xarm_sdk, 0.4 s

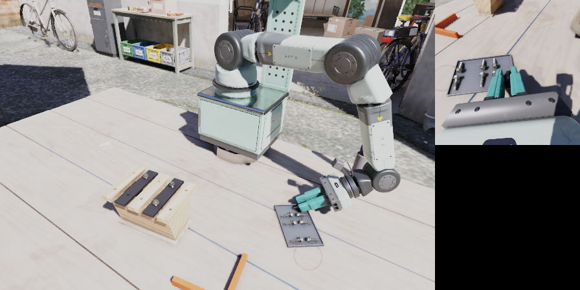R 176 312 25, 48 -73 -49, -80 -59 10, 18. Camera 817 419 596, -72 -45 -53, -55 84 2
arm.set_servo_cartesian([175.8, 312.3, 25.0, 168.6, -59.8, -43.7])
arm.set_gripper_position(159)

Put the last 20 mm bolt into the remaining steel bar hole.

arm.set_servo_cartesian([175.8, 312.3, 28.1, 168.7, -59.7, -43.8])
arm.set_gripper_position(0)
